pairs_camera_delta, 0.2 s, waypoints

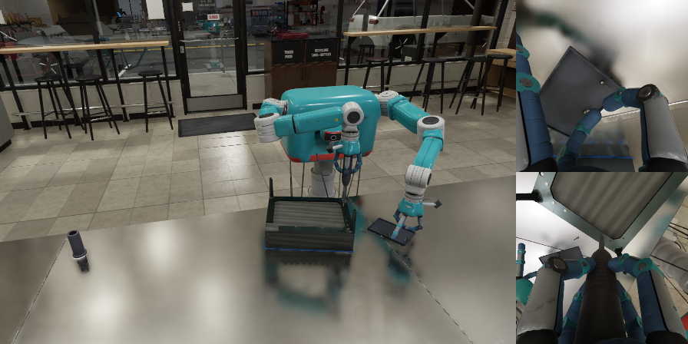R 323 -6 1221, 4 88 47, 27 -46 85, 25, tips 0 -19 122, 18 0 122, 0 19 122, -19 0 122. L 537 206 1211, 2 89 45, 65 33 -68, 8, tips 0 10 111, 95 0 110, 0 -10 111, -95 0 110. Base. Camera 793, -3 -89 -45

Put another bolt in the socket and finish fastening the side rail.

R: position x=-1 y=+1 z=+0 grip=-15 thumb thumb_x=-1 thumb_y=+26 thumb_z=-17 index index_x=-34 index_y=+1 index_z=-25 middle middle_x=-3 middle_y=-35 middle_z=-25 ring ring_x=+34 ring_y=+1 ring_z=-24 | L: position x=+0 y=+0 z=+0 grip=+1 thumb thumb_x=+0 thumb_y=+1 thumb_z=+0 index index_x=+2 index_y=+0 index_z=-1 middle middle_x=+0 middle_y=+0 middle_z=+0 ring ring_x=-2 ring_y=+0 ring_z=-2 | base forward=+0 left=+0 turn_left=+0.0
